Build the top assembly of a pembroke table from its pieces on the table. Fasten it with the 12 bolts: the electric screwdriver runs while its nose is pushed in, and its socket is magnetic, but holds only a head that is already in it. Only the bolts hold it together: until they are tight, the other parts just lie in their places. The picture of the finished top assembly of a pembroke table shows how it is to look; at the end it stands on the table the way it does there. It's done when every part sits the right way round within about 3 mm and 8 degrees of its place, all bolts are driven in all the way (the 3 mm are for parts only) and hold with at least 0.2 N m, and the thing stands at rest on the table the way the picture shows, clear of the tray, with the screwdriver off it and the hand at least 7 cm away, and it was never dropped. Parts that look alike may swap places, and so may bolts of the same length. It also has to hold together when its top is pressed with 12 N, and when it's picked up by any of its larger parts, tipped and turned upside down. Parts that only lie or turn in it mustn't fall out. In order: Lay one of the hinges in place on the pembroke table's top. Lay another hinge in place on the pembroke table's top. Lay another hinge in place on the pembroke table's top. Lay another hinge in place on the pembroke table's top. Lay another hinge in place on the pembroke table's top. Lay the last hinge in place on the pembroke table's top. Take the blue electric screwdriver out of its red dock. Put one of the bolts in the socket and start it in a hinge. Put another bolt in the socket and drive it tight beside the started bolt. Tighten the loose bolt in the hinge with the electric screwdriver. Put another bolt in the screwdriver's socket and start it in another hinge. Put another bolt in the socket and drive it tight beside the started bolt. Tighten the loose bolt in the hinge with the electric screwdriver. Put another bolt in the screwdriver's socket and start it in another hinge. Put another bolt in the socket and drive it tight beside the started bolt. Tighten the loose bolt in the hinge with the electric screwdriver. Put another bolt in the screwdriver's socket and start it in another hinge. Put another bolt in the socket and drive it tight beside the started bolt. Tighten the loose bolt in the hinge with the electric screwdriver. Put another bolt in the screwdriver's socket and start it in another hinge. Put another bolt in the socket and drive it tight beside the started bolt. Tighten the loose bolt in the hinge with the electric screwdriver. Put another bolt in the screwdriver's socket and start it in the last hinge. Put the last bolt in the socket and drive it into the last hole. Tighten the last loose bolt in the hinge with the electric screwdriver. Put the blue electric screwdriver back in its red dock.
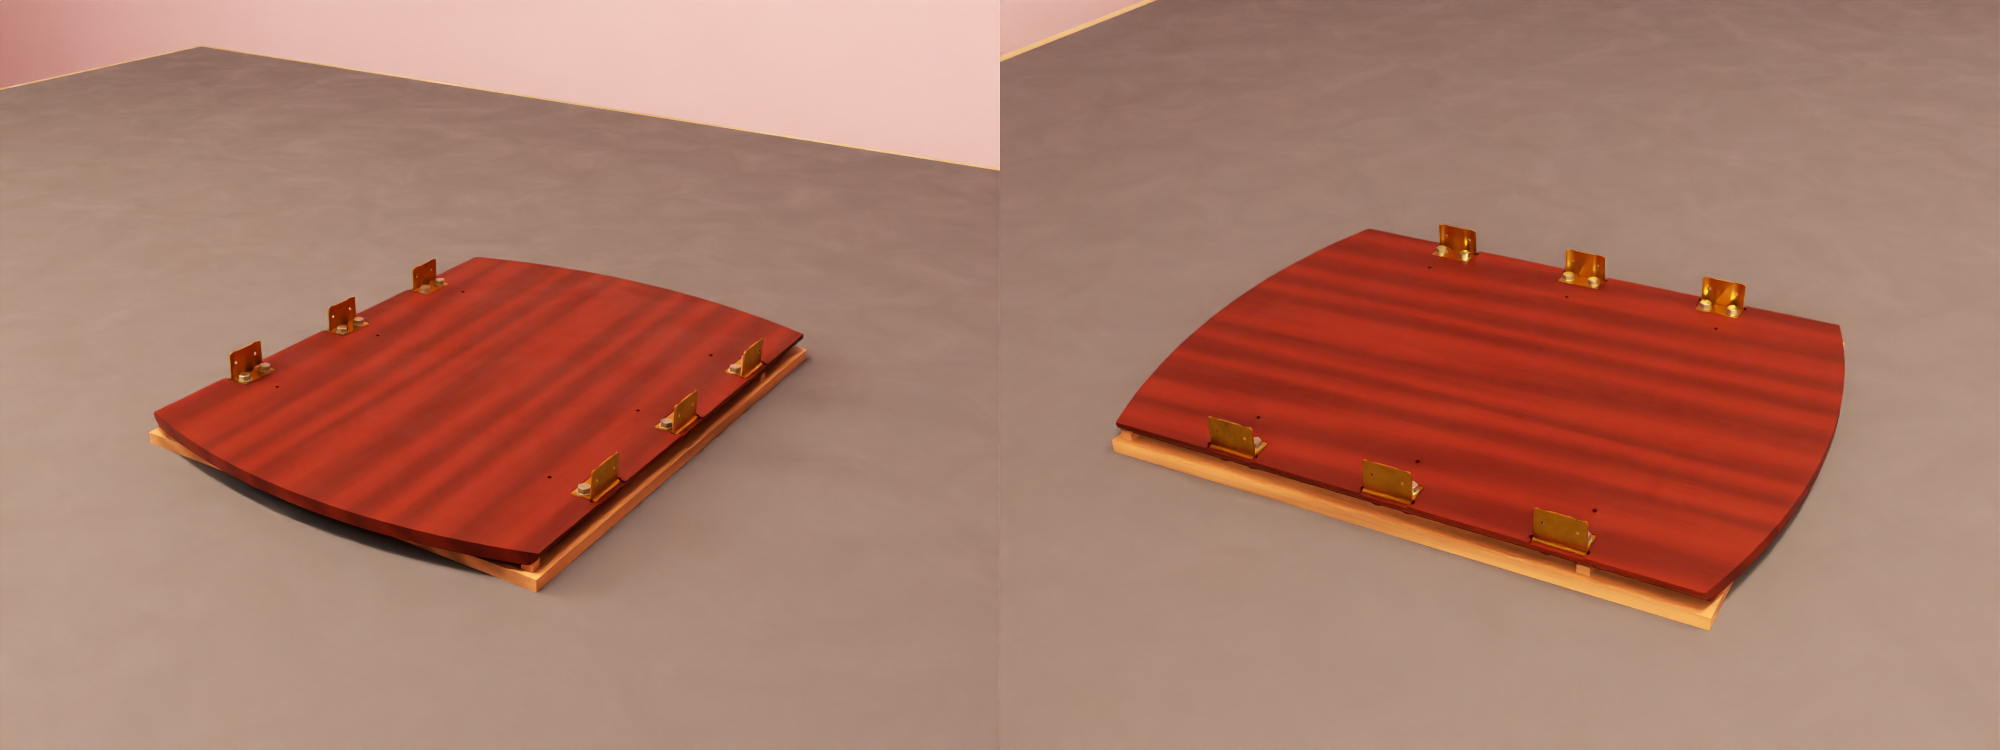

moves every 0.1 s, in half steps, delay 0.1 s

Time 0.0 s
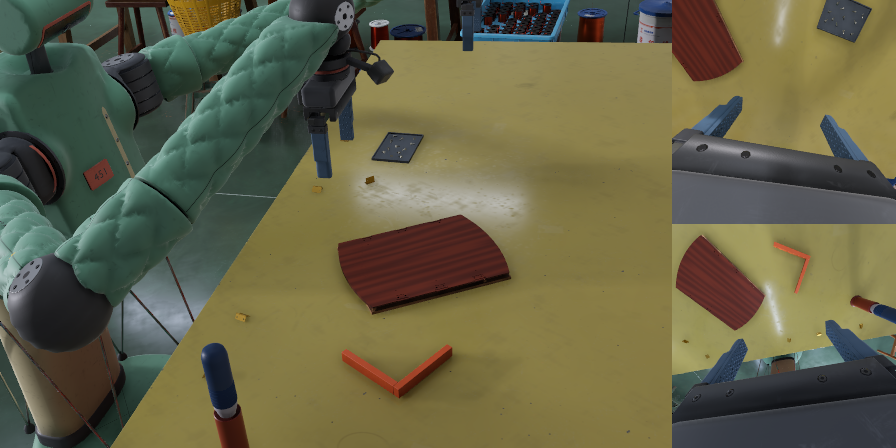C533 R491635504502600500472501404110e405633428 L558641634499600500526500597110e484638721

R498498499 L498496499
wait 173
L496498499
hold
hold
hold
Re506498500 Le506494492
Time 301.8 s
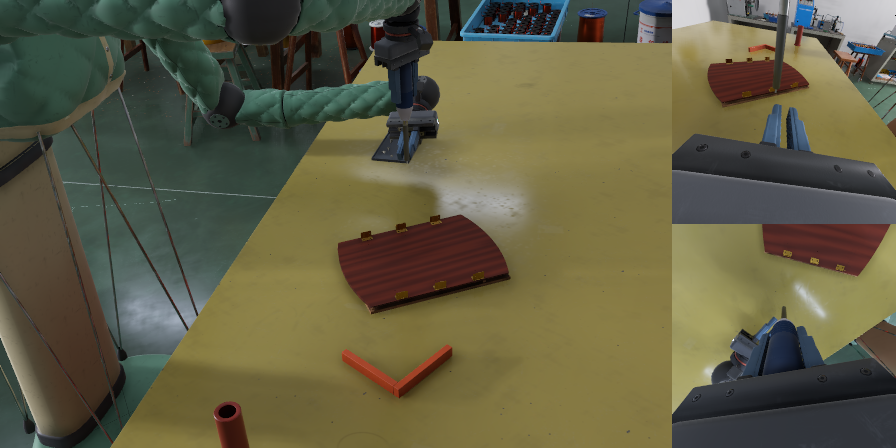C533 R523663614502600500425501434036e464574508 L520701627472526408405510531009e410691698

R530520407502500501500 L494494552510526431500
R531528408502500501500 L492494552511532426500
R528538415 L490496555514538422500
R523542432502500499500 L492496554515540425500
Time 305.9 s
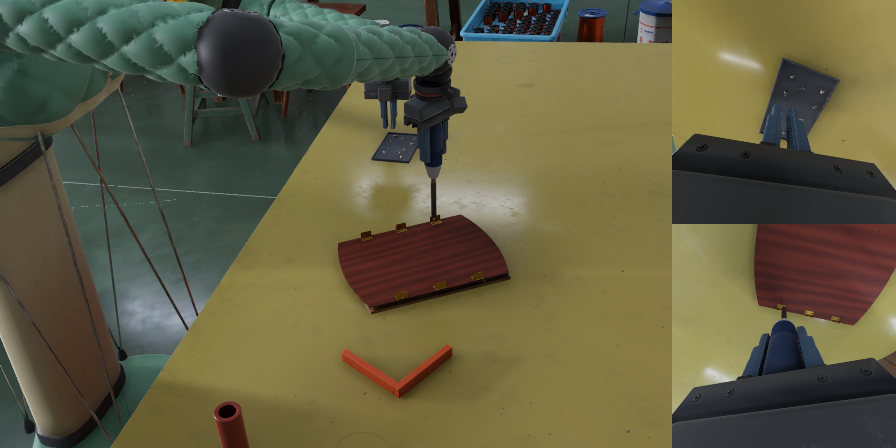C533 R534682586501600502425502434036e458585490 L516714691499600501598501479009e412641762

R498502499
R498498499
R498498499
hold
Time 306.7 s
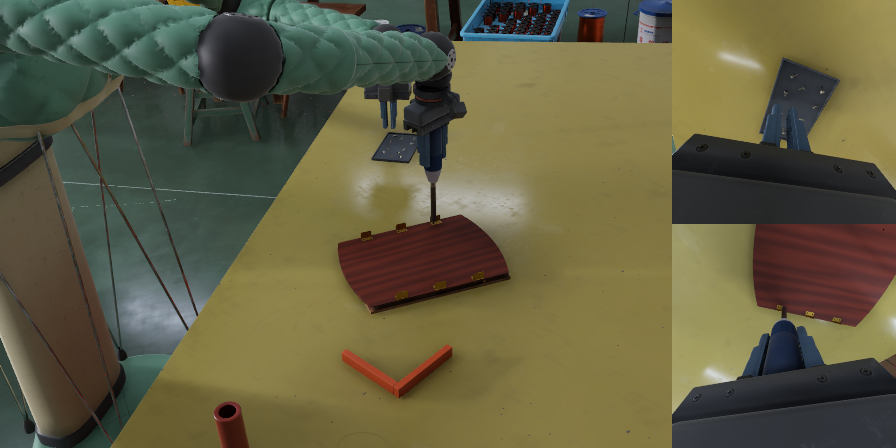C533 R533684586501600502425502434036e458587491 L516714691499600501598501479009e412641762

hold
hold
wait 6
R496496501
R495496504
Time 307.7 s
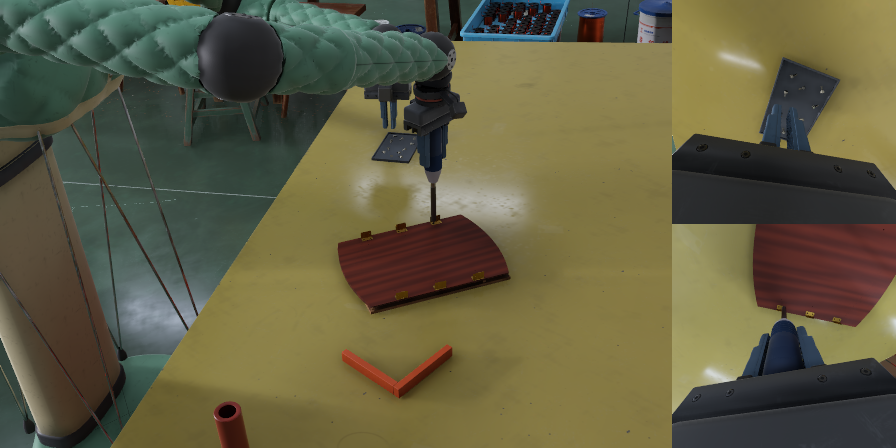C533 R534684586501600502425502434036e458587491 L516714691499600501598501479009e412642762

R497498503
R498498499
R498496499
R496494499
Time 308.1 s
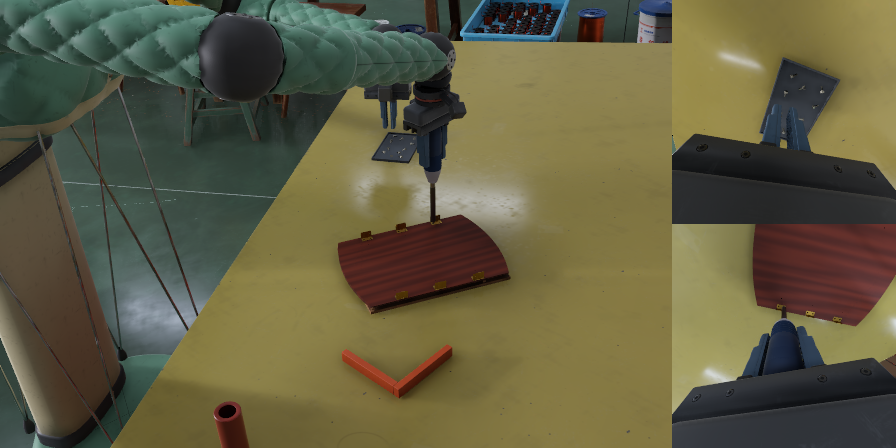C533 R533684586501600502425502434036e458587491 L516714691499600501598501479009e412642762

hold
R498496499
R498498499
hold
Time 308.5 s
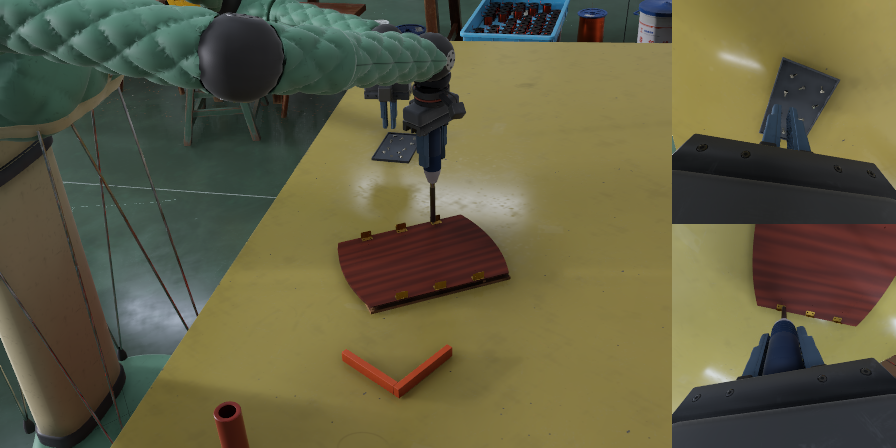C533 R533685586501600502425502434036e458587491 L516714691499600501598501479009e412642762

R498498499
hold
hold
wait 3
Re496540509
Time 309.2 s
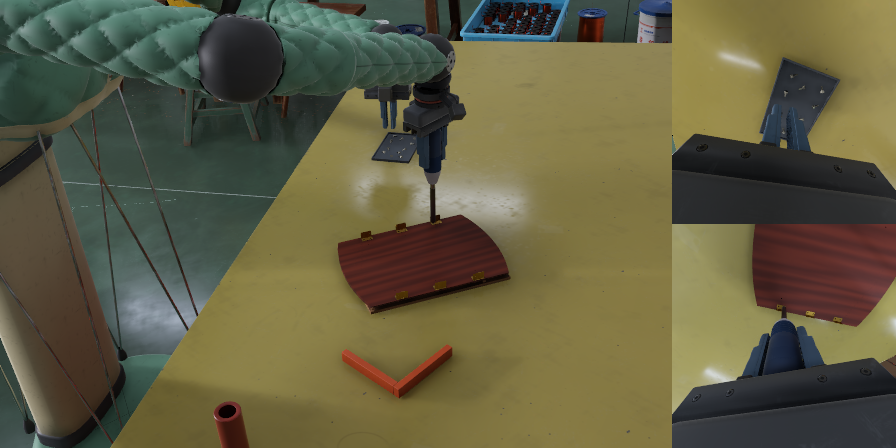C533 R533685586501600502425502434036e458587491 L516714691499600501598501479009e412642762

hold
hold
hold
hold
hold
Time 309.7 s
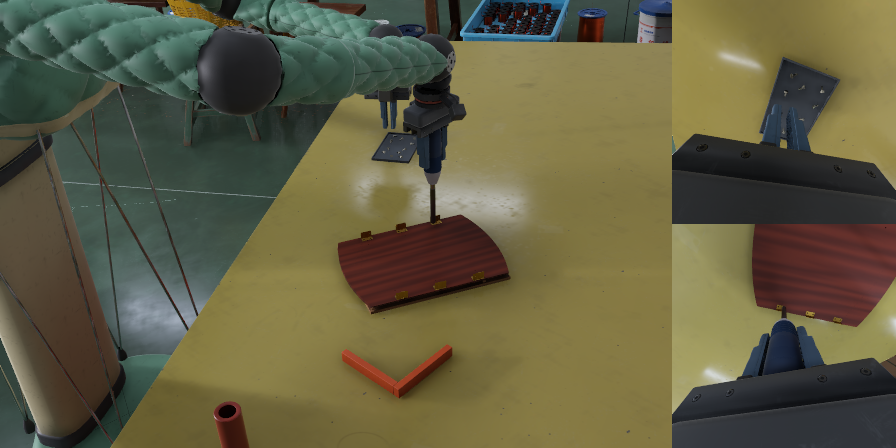C533 R533685586501600502425502434036e457591491 L516714691499600501598501479009e412641762

hold
hold
hold
hold
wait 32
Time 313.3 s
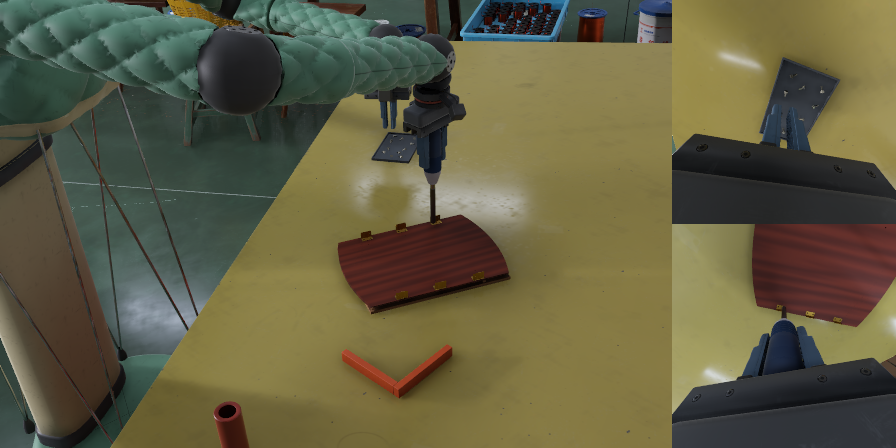C533 R533685586501600502425502434036e457591491 L516714691499600501598501479009e412641762

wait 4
R498498499
R498502499
R498506499
R498508501
R498510501 L498500499
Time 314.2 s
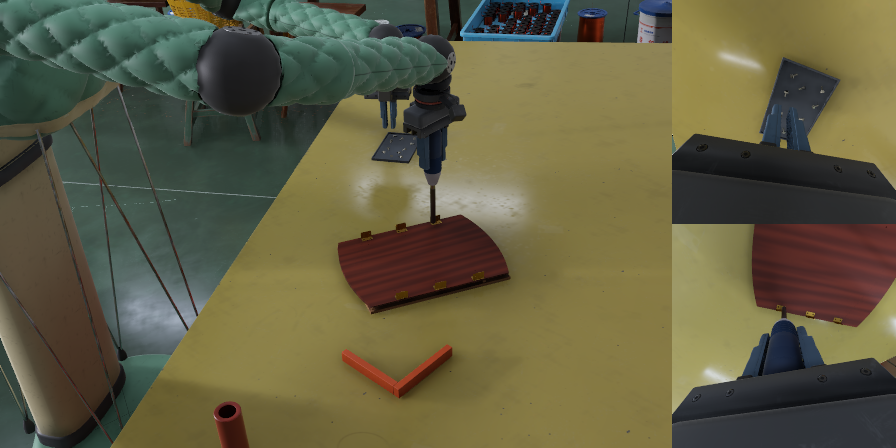C533 R533686586501600502425502434036e457591491 L516714691499600501598501479009e412641762

L498506499
L498516499
L498528501500498500500
L498534501
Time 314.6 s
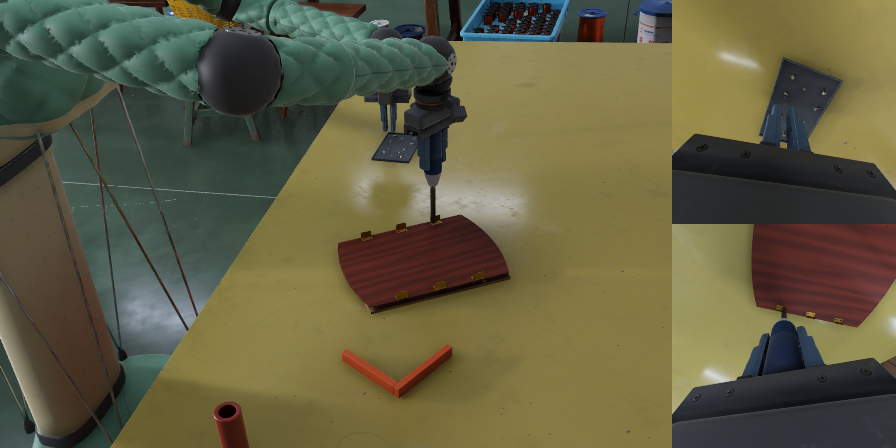C533 R533686586501600502425501434036e457592491 L516717691499600501598501479009e412642761

L498532499
R496502499 L498526499
R496498499 L498518501
R496496499 L498510499
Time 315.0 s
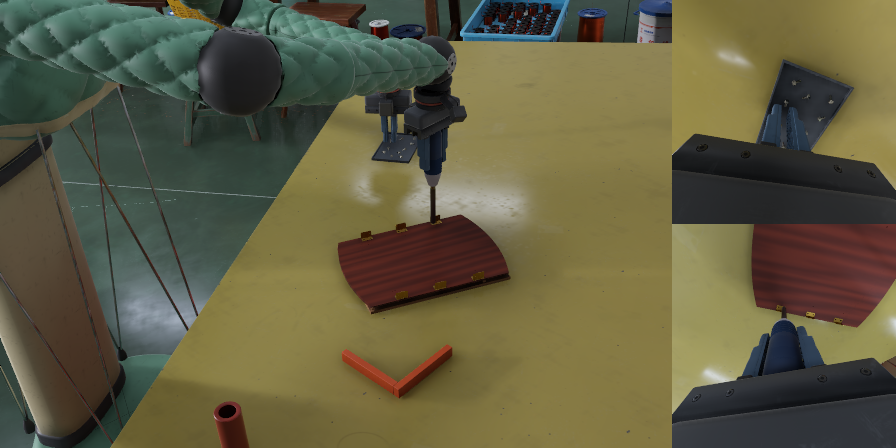C533 R533686586501600502425502434036e457592491 L516724691499600501598501480009e411645759

R498494499 L498506499
R498494499
hold
hold
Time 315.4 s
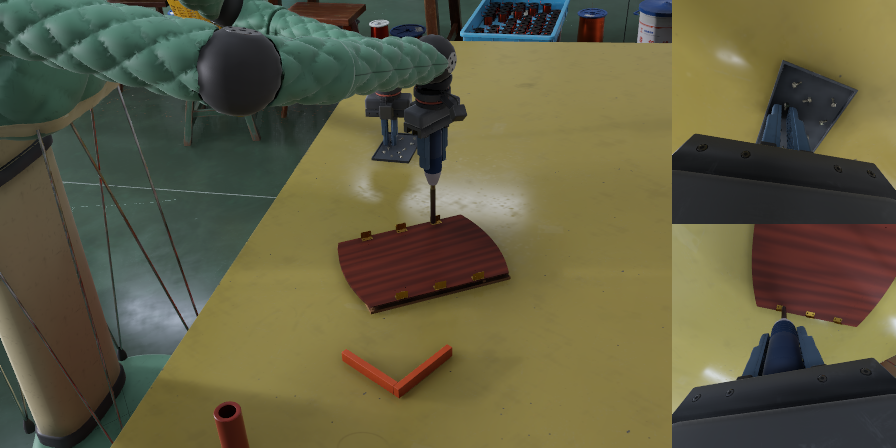C533 R533685586501600502425502434036e457591491 L516726691499600501598501480009e411646758

hold
hold
hold
hold
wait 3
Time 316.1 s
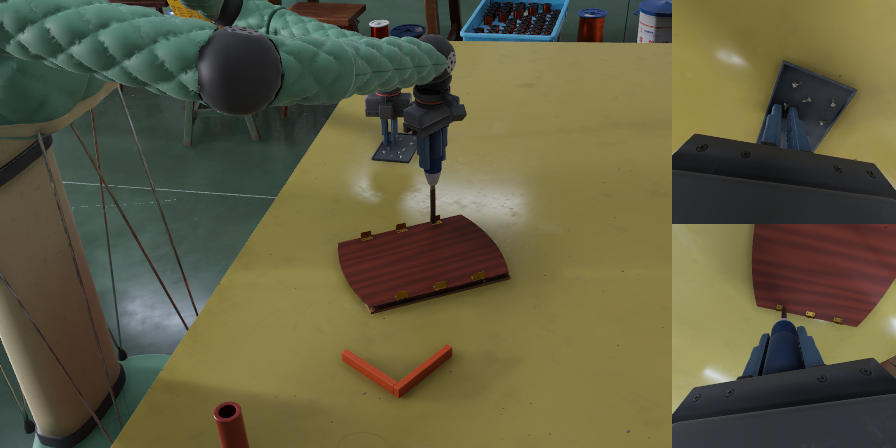C533 R533685586501600502425502434036e457591491 L516726691499600501598501480009e411646759

hold
hold
hold
hold
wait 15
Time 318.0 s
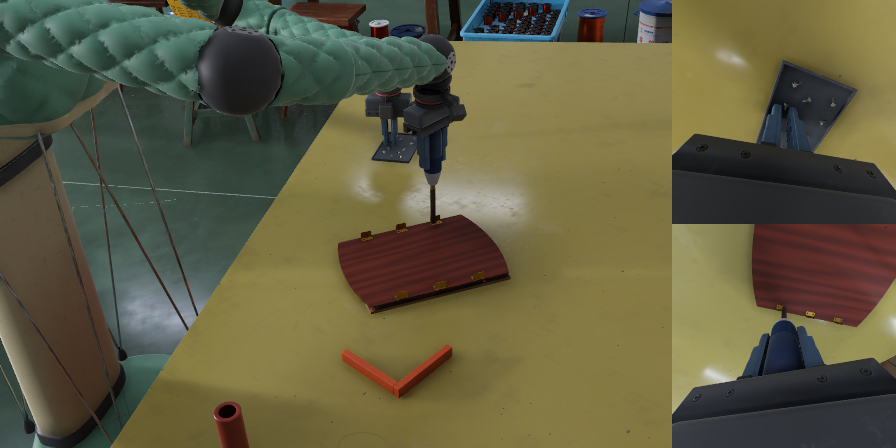C533 R533685586501600502425502434036e457591491 L516726691499600501598501480009e411646759

hold
hold
hold
hold
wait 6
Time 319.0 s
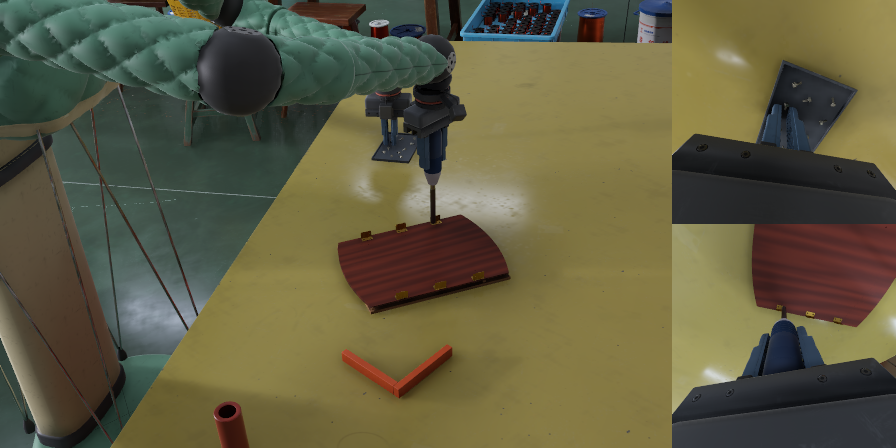C533 R533685586501600502425502434036e457591491 L516726691499600501598501480009e411646759

hold
hold
hold
hold
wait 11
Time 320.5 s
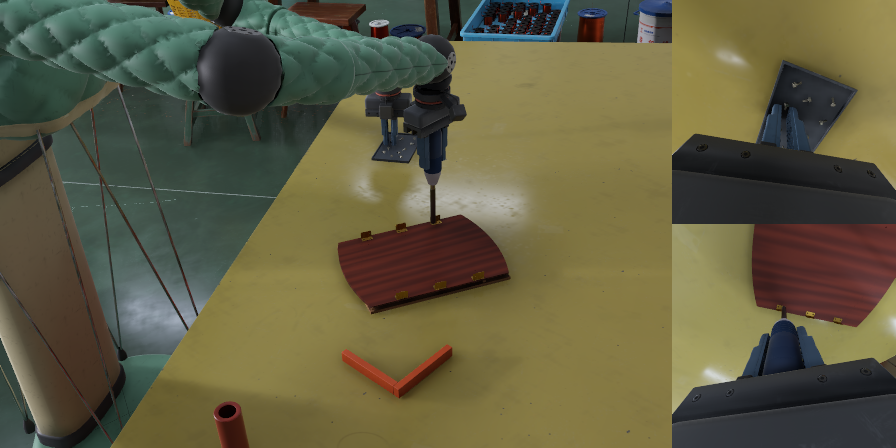C533 R533685586501600502425502434036e457591491 L516726691499600501598501480009e411646759

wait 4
R498496499502500499500 L498496499500500500491
R498498499
R498500494506500500500
R502502483515500502500
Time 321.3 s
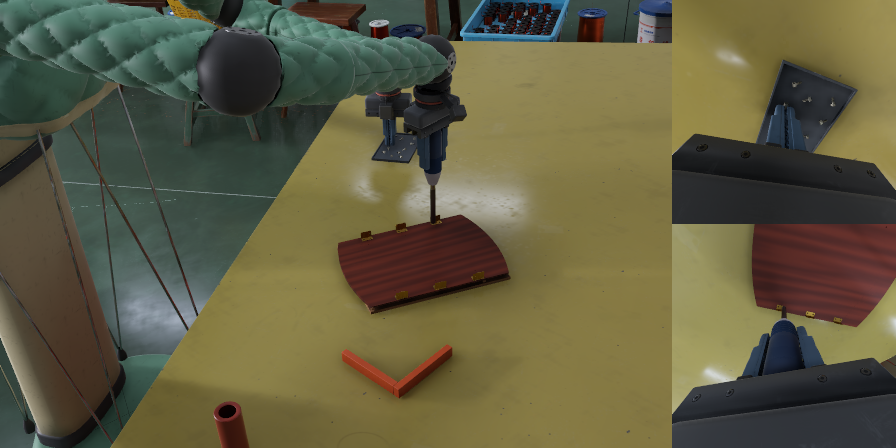C533 R533685586501600502425502434036e457591491 L516726691499600501598501480002e411646759

R505502474522500506500
R506502469527500507500
R506504469526500505500
R504506470524502506500
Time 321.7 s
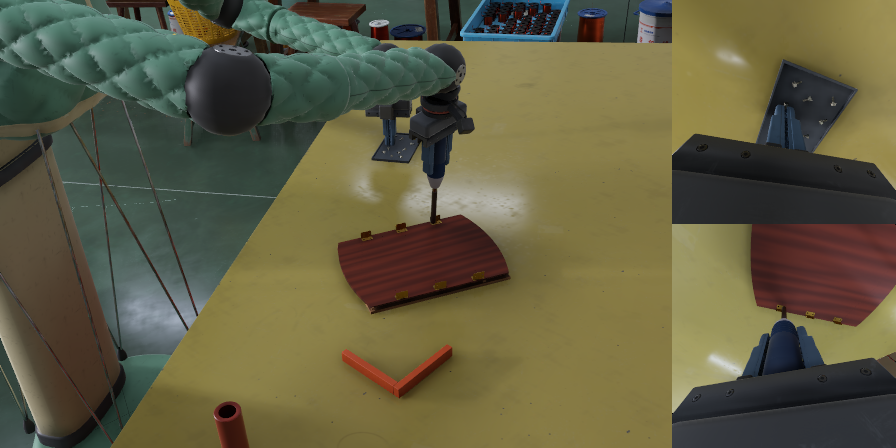C533 R535686582497599516425508435036e453596484 L516725691499600501598501480002e411646758

R503504474522500506500
R502504477520500505500
R502504479518500503500
R502498485
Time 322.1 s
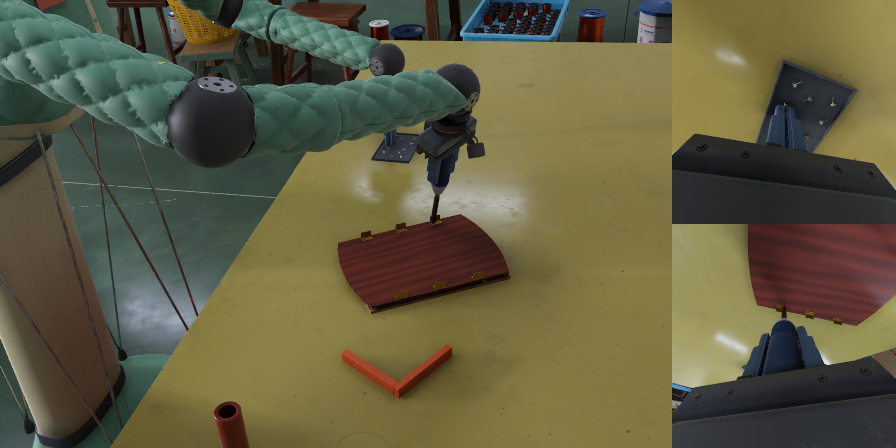C533 R536688576492594532424515437036e448604477 L516726691499600501598501480002e411646759

R500492494
R499490498500500500500
hold
R497492497
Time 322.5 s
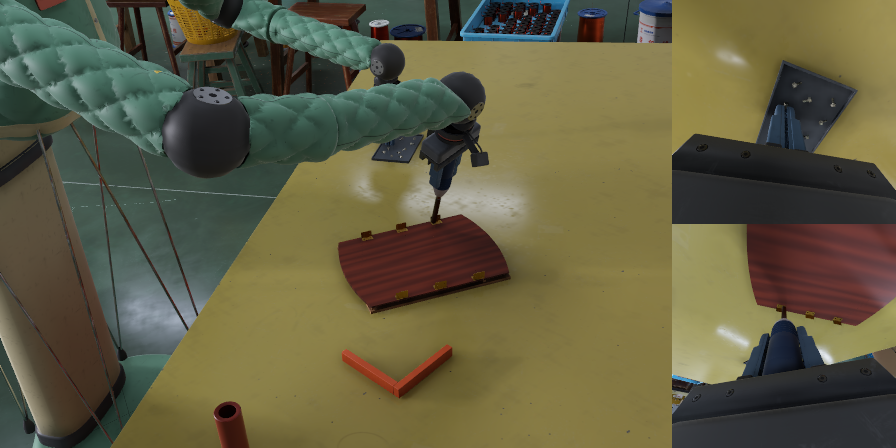C533 R537688574491593536424517438036e446605476 L516726691499600501598501480002e411646759

hold
hold
hold
hold
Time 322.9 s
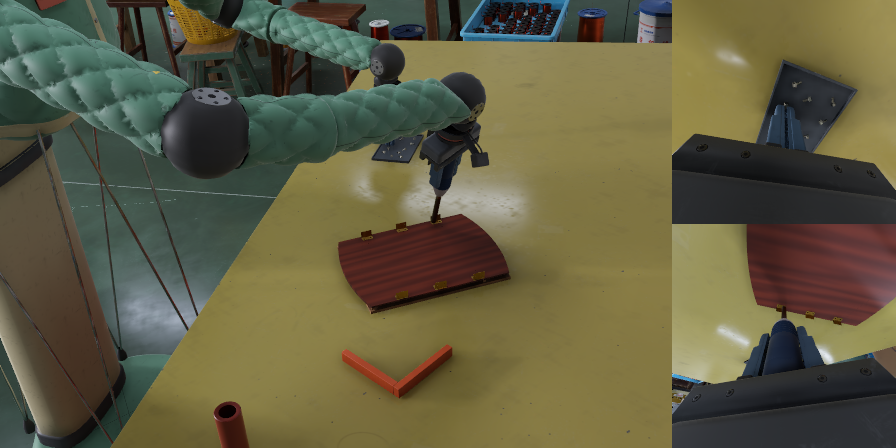C533 R537688574491593537424518438036e446606475 L516726691499600501598501480002e411646759

hold
R497490497 L498494499
R498486494 L498488499
R497478497499500498500 L497480497498494501500
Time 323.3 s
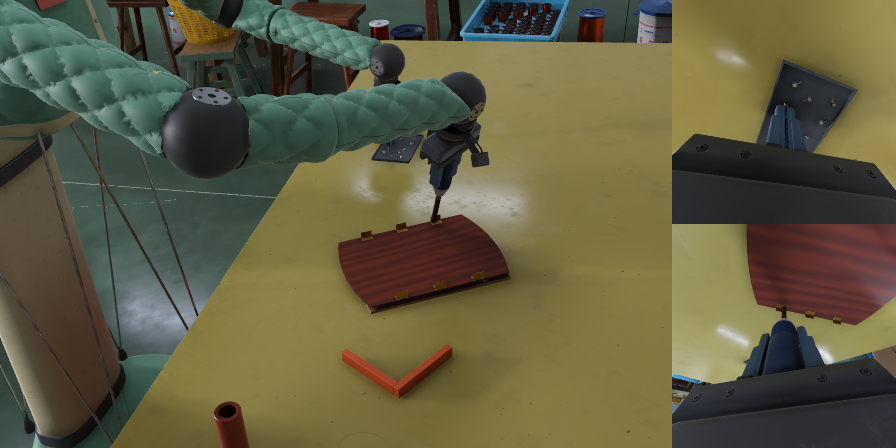C533 R537688574491593537424517438036e446605475 L516725691499600501598501480002e411646759

R493468506497496497500 L497472490496484501500
R491458519495492495500 L497468482491472505500
R485448535492486494500 L498466471486456510500e507538471
R479446551489482491500e531464537 L499468461481442516500
